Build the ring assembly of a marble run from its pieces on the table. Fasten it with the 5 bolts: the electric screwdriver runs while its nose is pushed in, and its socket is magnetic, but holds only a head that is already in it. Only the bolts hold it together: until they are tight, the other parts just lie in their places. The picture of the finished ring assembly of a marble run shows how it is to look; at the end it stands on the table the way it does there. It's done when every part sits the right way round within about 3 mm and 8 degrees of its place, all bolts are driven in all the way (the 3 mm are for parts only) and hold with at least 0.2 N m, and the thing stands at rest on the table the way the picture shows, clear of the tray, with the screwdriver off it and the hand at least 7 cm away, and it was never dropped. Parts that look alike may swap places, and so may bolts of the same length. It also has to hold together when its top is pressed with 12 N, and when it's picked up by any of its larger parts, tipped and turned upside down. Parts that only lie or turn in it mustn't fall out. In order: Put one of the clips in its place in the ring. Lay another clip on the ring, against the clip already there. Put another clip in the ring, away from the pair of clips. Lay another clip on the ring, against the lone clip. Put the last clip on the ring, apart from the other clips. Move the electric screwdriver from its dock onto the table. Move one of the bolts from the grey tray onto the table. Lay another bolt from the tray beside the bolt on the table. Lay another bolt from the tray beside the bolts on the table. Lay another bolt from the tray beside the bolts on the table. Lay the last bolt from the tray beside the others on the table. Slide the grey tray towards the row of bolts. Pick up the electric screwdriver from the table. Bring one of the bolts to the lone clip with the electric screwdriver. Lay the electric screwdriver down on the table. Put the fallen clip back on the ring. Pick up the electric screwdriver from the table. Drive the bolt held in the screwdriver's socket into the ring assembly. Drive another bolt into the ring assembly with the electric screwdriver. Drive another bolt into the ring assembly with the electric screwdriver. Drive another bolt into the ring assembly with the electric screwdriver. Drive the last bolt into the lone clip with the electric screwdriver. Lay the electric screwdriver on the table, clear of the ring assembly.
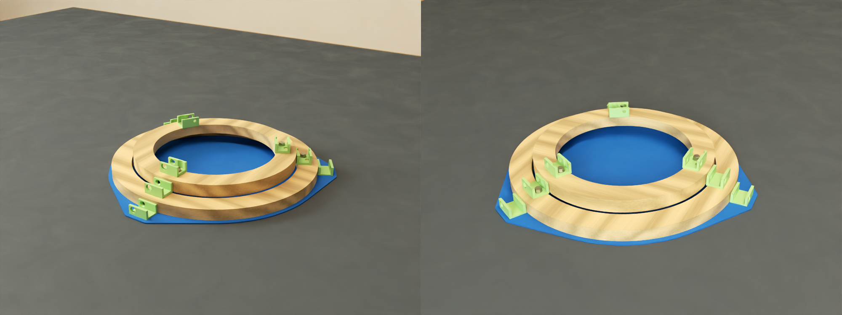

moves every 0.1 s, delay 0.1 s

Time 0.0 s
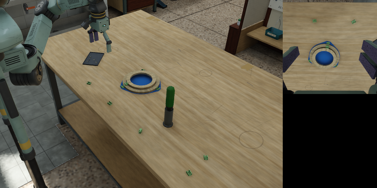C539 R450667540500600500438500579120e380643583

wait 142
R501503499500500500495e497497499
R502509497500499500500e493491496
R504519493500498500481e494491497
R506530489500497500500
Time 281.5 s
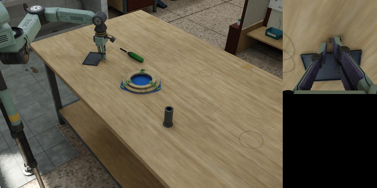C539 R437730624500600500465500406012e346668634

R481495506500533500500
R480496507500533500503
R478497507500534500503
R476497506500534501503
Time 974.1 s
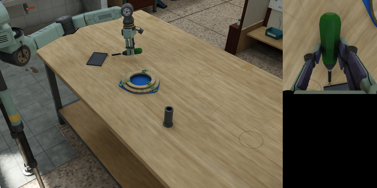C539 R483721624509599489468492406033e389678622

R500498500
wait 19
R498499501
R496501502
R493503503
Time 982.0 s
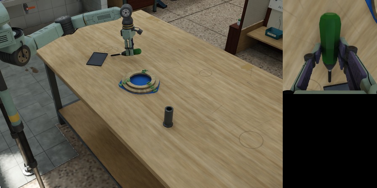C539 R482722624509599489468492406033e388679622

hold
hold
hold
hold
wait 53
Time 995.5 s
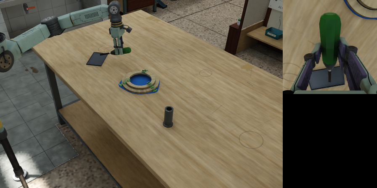C539 R466713611509599489468492406033e373674609

hold
hold
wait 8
R500497498500499499500
R501494494499497497500
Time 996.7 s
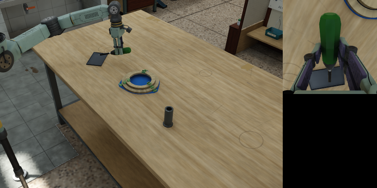C539 R466713611509599489468492406033e373674609

R502489488498493492500
R503485482497489488500
R503480476497485484500
R504478473498484482500
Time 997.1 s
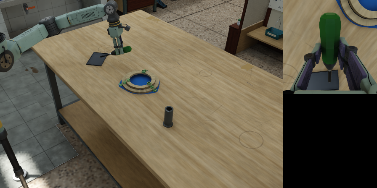C539 R467708605523597488479493403033e365676613

R505477471498484481500
R505480472499484482500
R505481473500484482500
R504482473502484482500
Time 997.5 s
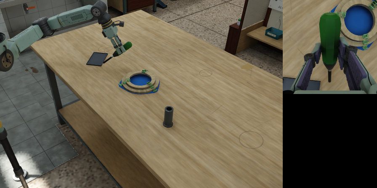C539 R470700594550587496501495400033e356679617

R504484473503484482500e493505502
R504486473503484482500
R505487473504483482500
R504485473506484483500
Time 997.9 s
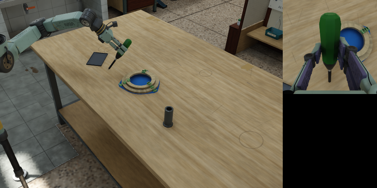C539 R472694583570570514523496403033e355680617

R503488472507484484500e523496492
R502488473508483483500
R502489474509483484500
R503492475509483485500e539479479
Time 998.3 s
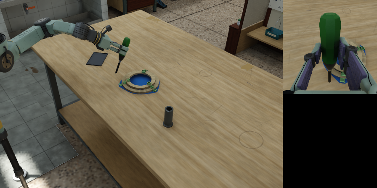C539 R473689572578550537544498410033e366677613

R505494475510484486500e542465474
R504497477510485487500e541459469
R502498482508488490500e534465469
R501501487506491493500e525478475
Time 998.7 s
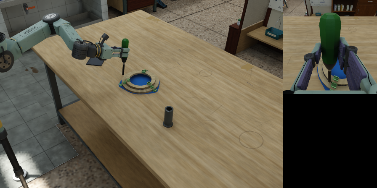C539 R474687562575528560562499422033e382663601

R501499493504495496500
hold
hold
hold
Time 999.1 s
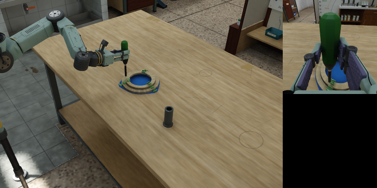C539 R475687560573521565567499426033e386661597

R500499500
hold
hold
hold
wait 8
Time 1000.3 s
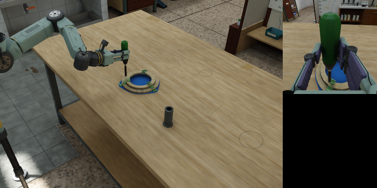C539 R475687560573521565567499426033e386661597

hold
hold
hold
hold
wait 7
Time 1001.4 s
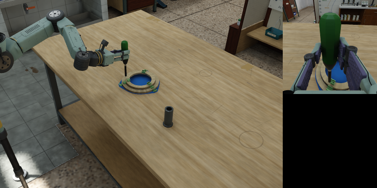C539 R475687560573521565567499426033e386661597

hold
hold
hold
hold
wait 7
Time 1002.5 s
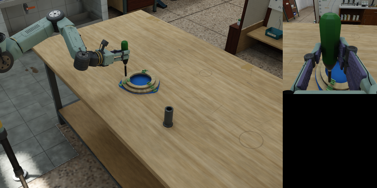C539 R475687560573521565567499426033e386661597

hold
hold
hold
hold
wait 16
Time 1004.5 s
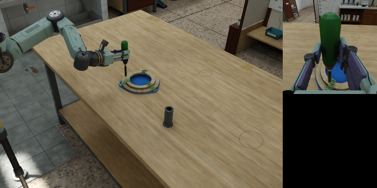C539 R475687560573521565567499426033e386661597

hold
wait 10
R501500499e501494497
R503500498e502490495
R505502497e504489493
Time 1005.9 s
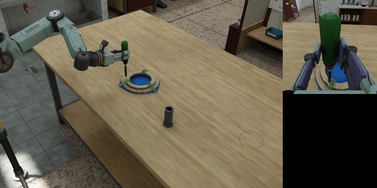C539 R475688559573521565567499426033e386659596

R507503496500500499500e506491492
R506505496e506492492
R504506497e505493492
R502506498e502492494
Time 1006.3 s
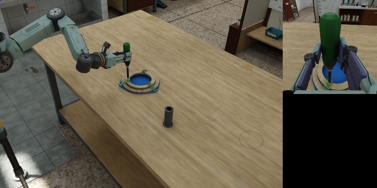C539 R478690558573521566567499426033e389656593

R500504499e501492495
hold
hold
hold
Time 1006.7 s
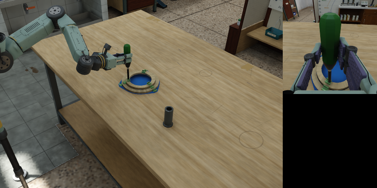C539 R478691558573521565567499426033e389654592

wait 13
R500500501
R501500501
R501501502
hold
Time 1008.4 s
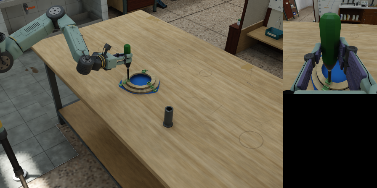C539 R478692558573521565567499426033e389654592

R500501501
hold
R500501500
hold
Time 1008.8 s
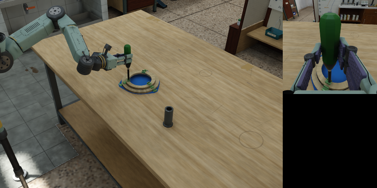C539 R478692558573521565567499426033e389654593

hold
hold
hold
hold
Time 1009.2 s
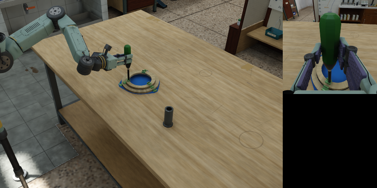C539 R478692558573521565567499426033e389654593

hold
hold
hold
hold
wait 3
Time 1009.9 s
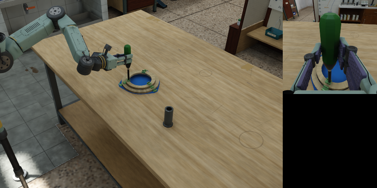C539 R478692558573521565567499426033e389654593

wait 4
R500501500
R499502500
R499502500
R499501500
hold
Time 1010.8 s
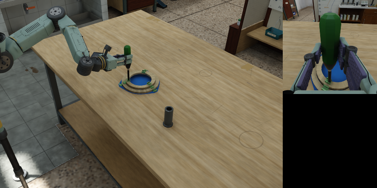C539 R478693558573521565567498426033e389655593

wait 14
R500500500
R500501500
R501502499
R501503499
R501504500e502498497
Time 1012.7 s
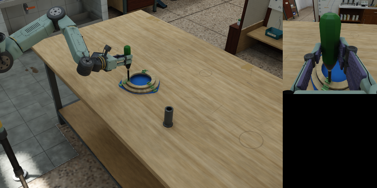C539 R478693558573521566567499426033e389655592

R500504500e501494496
R500504500500500500500e501491495
Re501491495
hold
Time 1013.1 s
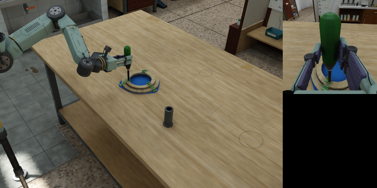C539 R478694558573520566567499426033e390652591

hold
R501504501
hold
hold
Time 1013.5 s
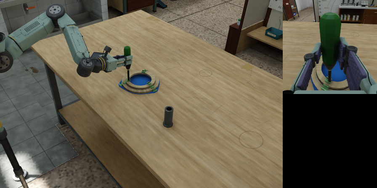C539 R478694558573520566567499426033e390651591

hold
hold
hold
hold
